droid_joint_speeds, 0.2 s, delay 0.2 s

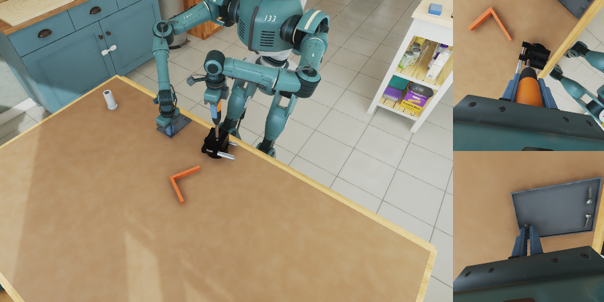R joints 81 23 -112 69 -92 66 133, 537 -165 20, 1 -7 -100, -100 -9 0, 7. L joints 90 24 -79 85 -91 101 -9, 503 91 269, 0 0 -100, -94 -35 0, 36. Torso joints 401. Base. Camera 1122 616 1019, -50 -39 -77, -61 79 0

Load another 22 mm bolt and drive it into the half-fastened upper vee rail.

[-0.02, -0.01, 0.00, -0.04, 0.00, -0.01, -0.02, 0.92, 0.00, 0.00, 0.00, 0.00, 0.00, 0.00, 0.00, 0.77, 0.000, 0.000, 0.000, 0.00]
